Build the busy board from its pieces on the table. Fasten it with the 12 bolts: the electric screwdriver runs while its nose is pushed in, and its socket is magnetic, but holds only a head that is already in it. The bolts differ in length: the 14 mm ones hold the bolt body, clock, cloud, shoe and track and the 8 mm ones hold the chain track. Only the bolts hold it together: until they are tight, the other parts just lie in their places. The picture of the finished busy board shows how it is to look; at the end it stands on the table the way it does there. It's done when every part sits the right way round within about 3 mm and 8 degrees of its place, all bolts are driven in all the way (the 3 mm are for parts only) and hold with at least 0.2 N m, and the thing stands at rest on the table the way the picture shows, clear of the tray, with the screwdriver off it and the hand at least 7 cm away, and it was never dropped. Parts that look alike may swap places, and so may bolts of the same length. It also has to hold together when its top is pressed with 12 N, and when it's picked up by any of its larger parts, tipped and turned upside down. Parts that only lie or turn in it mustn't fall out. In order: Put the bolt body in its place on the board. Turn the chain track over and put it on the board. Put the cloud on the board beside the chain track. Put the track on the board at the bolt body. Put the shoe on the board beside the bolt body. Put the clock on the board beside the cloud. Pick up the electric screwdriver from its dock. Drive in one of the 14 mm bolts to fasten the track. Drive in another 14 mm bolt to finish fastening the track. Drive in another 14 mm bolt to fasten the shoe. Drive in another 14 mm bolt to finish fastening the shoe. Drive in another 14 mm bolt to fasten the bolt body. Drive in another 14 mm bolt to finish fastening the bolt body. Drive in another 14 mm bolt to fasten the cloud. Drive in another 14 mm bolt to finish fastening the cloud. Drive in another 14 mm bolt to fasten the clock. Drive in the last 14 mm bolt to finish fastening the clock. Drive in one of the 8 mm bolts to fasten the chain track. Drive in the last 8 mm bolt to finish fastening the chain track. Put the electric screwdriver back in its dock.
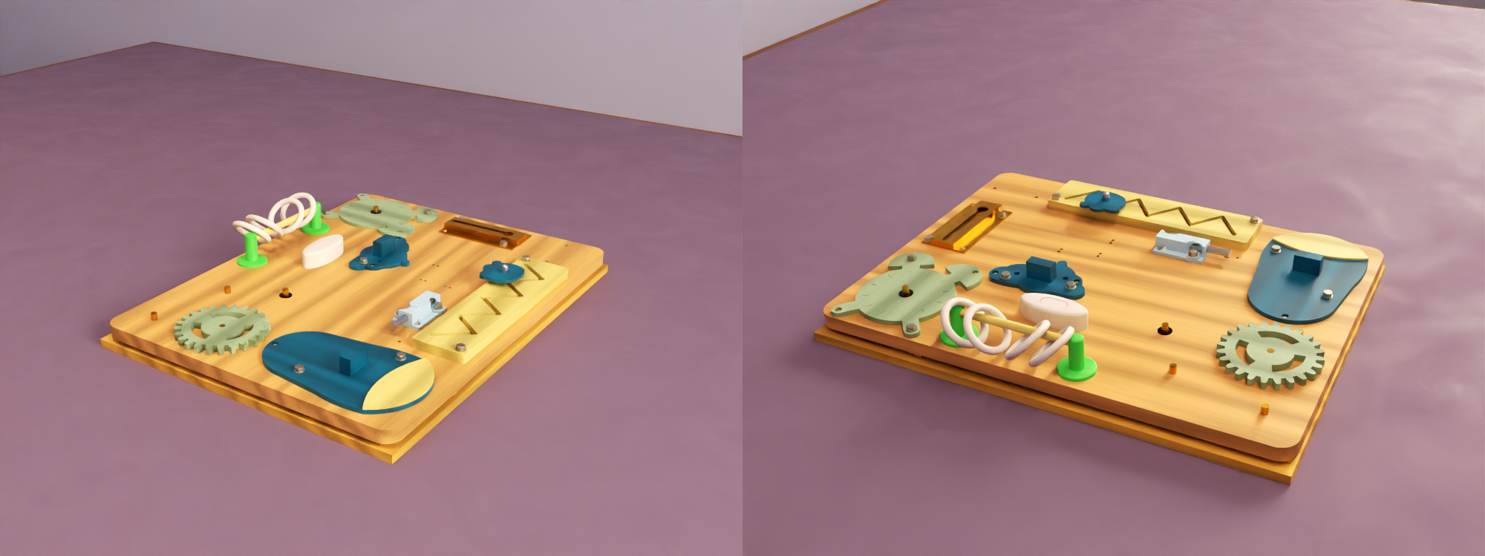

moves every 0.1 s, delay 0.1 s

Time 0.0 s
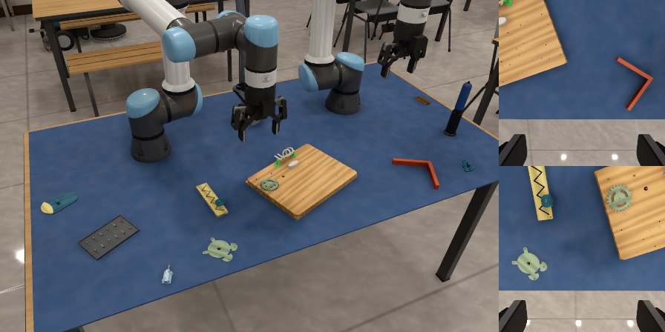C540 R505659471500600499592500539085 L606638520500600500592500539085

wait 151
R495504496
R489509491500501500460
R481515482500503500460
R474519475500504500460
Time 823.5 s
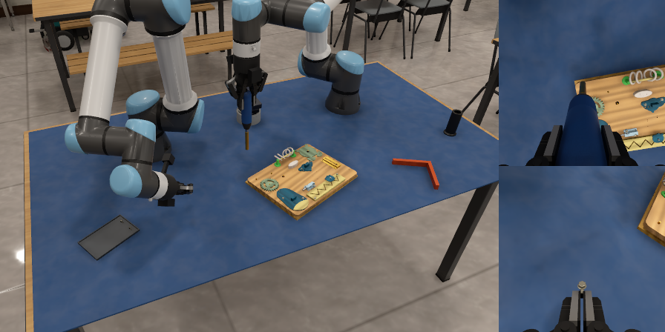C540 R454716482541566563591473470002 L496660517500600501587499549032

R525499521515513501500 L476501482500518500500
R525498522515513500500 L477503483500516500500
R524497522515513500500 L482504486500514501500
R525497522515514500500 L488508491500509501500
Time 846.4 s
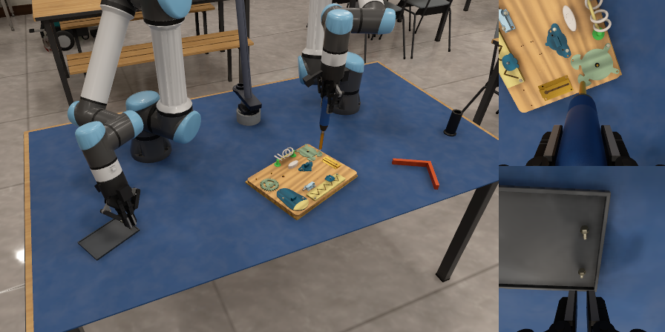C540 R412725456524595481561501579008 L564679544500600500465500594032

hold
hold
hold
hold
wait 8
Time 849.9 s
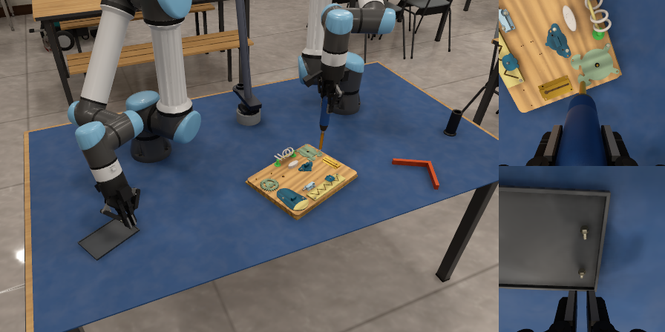C540 R412725456524595481561501579008 L564679544500600500465500594032

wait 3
L501500500
L501501501
L501501501
L501502501
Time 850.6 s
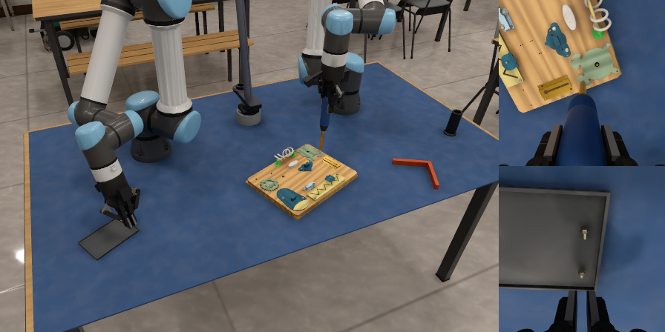C540 R412725456524595481561501579008 L564680545500600500465500594032

L501503500
L500503500
L500503500
L500503500
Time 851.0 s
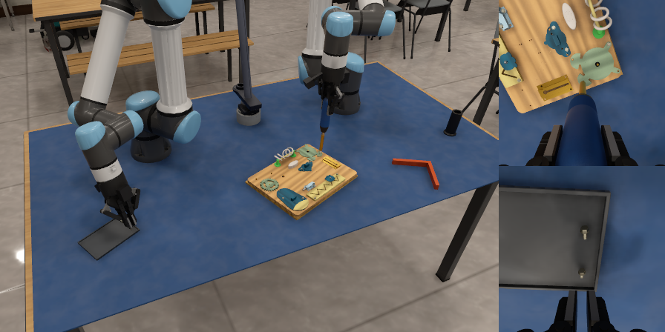C540 R412725456524595481561501579008 L564681545500600500465500594032

L500504500
L500504500
L500504501
hold
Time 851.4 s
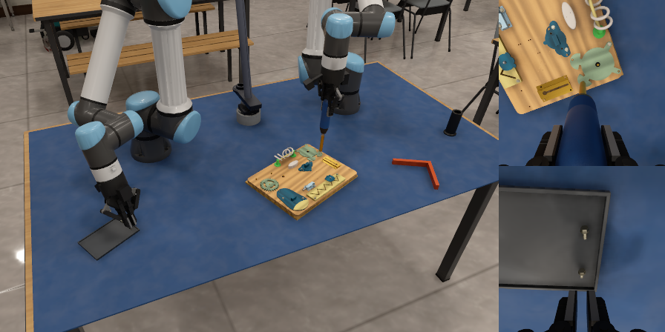C540 R412725456524595481561501579008 L564682545500600500465500594032

L500502500
L500502500
L500503500
L500503500
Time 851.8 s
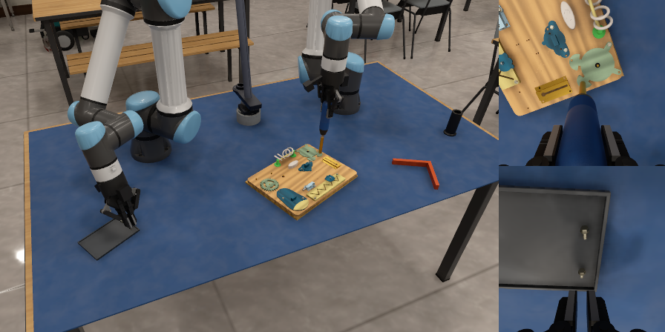C540 R412725456524595480561501579008 L564684545500600500465500594032

L500504500
L500504500
hold
hold
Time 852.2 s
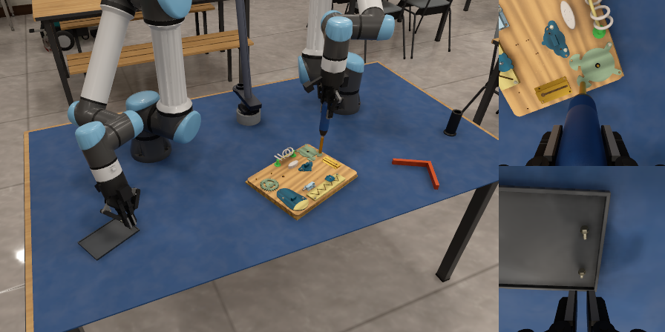C540 R412725456524595481561501579008 L564684545500600500465500594032

hold
hold
L500504500
hold
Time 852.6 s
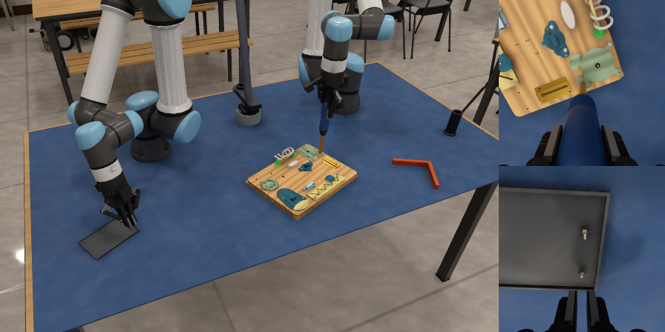C540 R412725456524595480561501579008 L564684545500600500465500594032

R500501500 L500504500
R499505499 L500504501
R499508499
R499507499 L500504500
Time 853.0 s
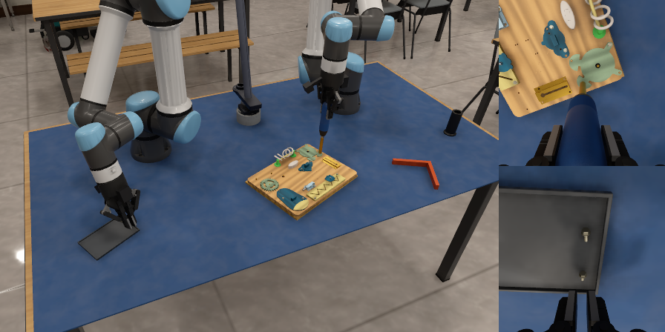C540 R412726456524595481561501579008 L564685545500600500465500593032

R500506500 L500504500
R500505500 L500504500
R500504500
R500503500 L500505500
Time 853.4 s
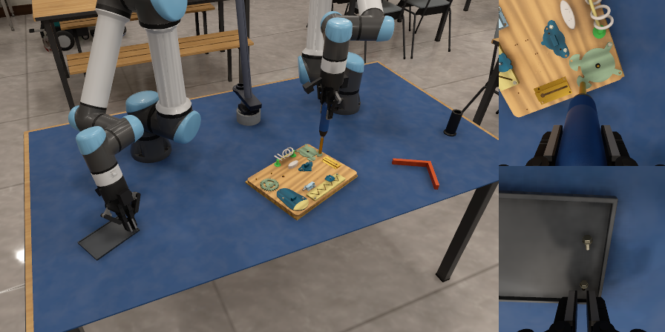C540 R412728456524595481561501579008 L564685545500600500465499593032

R500502500
hold
R500501500500500500503
R500501500500500500503
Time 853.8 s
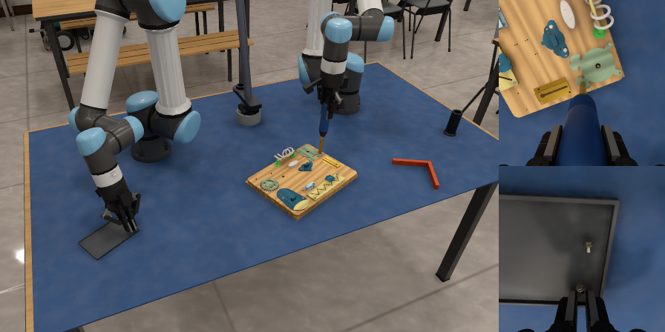C540 R412729456524595480561501579007 L564685545500600500465499594032

R500500501500500500503
R500501501500500500497 L500504501
R500502500
L500504500
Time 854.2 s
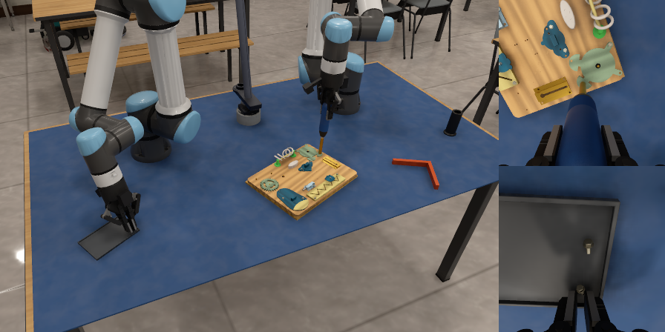C540 R412729456524595480561501579005 L564686545500600500465500593032

hold
L500505500
hold
hold
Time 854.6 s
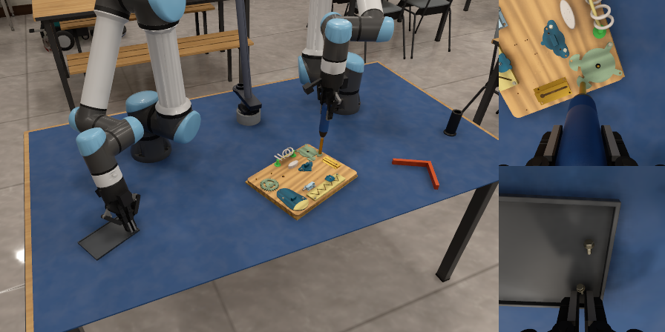C540 R412729456524595480561501579004 L564686545500600500465500593032

hold
hold
hold
hold
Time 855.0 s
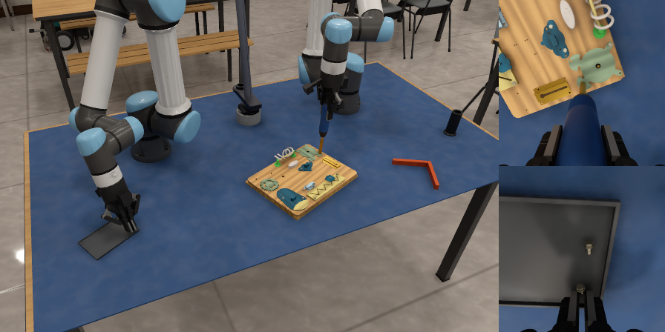C540 R412729456524595480561501579004 L564686545500600500465500593032

hold
L500504500
hold
R500501500500500500495
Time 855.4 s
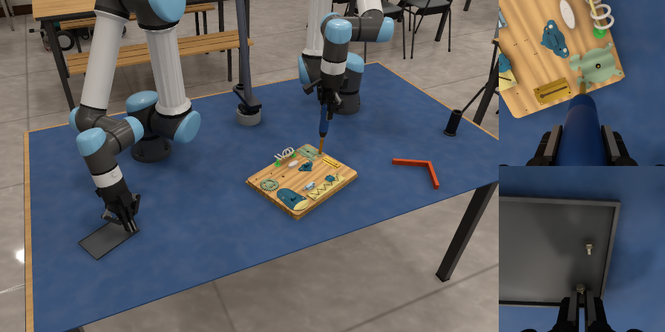C540 R412729456524595480561501579004 L564686545500600500465500593032

L501504500500500500500
hold
L500504500
hold
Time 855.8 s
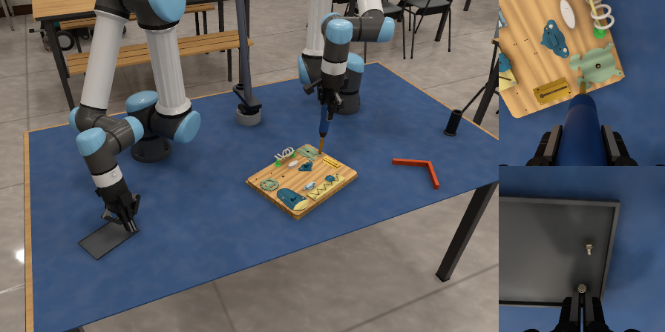C540 R412729456524595480561501579002 L564686545499600501464499593032

hold
hold
hold
hold
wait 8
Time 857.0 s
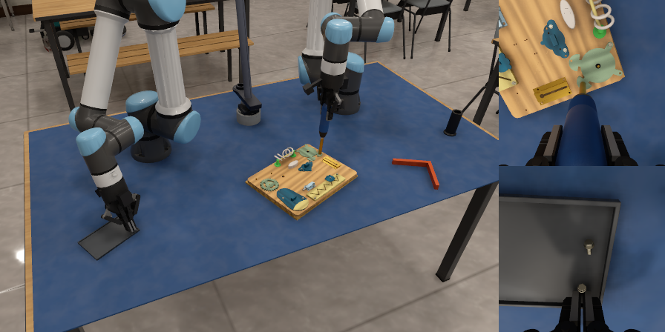C540 R412729456524595480561501579002 L564686545500600501464499593032

hold
hold
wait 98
L500505500
hold
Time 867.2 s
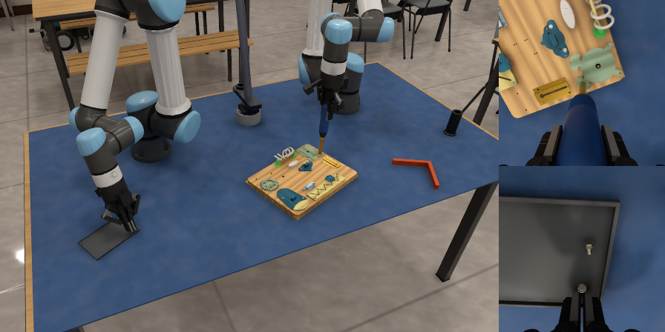C540 R412729456524595480561501579002 L564686544500600501464499593032

L500504500
R500496500 L500498500
R501488500 L500490499
R506482504503503500500 L498478499499502500500
R514481509508507500500 L495465498499504500500
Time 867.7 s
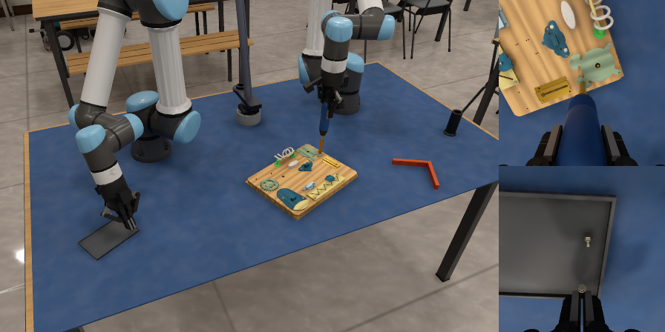C540 R412726456524595481562501579002 L564683544500600501464499593032

R519484512512511501500 L487464494500509500500
R520489512513512501500 L479473489501515500500
R520493513514512501500 L474480487501519500500
R521495514514513501500 L473484488500519501500
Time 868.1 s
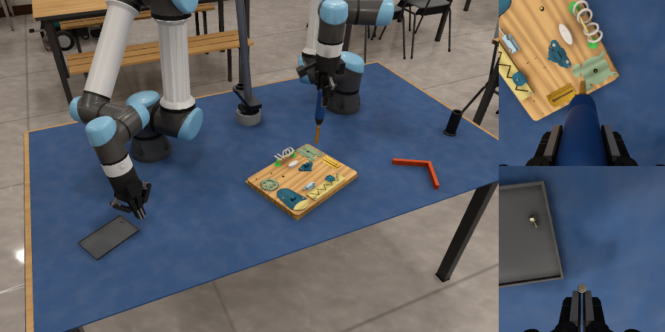C540 R420720461521598493574489567002 L557670541500600501481500598032

R521496515514513500500 L472488488500519501500
R520496514513512500500 L470492488500519500500
R520496513514513500500 L470493487500519500500
R521497513514513500500 L472492486500519501500
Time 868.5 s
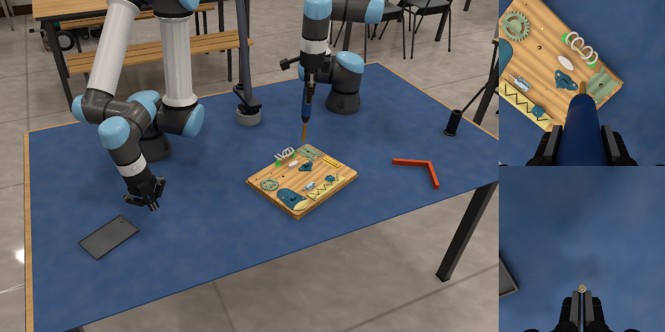C540 R430718467520598508585479548002 L544666536501600501510499599032

R522498512514513500500 L471492486500519501500
R522498512513513500500 L471493487500518501500
R522498512513513500500 L471495486500518501500
R521498513514512500500 L471496485500518501500
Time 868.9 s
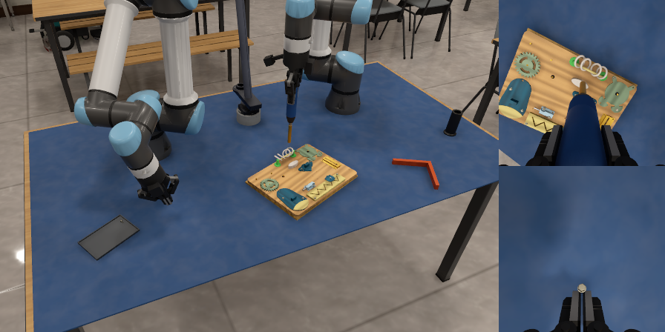C540 R439717472522595523593472525002 L531663530500600501538499592032

R520498514514512500500 L469497485500519500500
R521498515514513500500 L469497486499519500500
R521498515514514500500 L470496486499519501500
R520498515513513500500 L470495484500519501500
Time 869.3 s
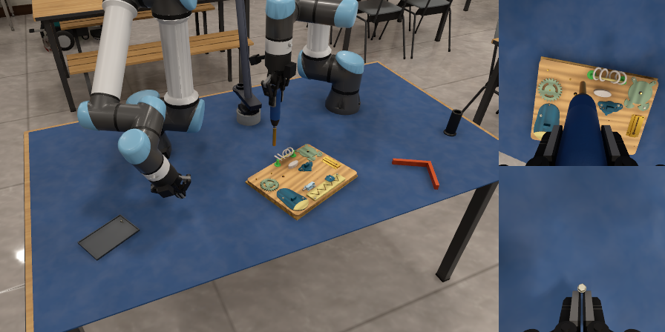C540 R449716479528589537595470500002 L518662524501600500563499578032

R521499515513513500500 L470496485500519501500
R521499514514513500500 L469496487500518500500
R520498515514513500500 L469496486500519500500
R519498516513513500500 L472498487500519501500
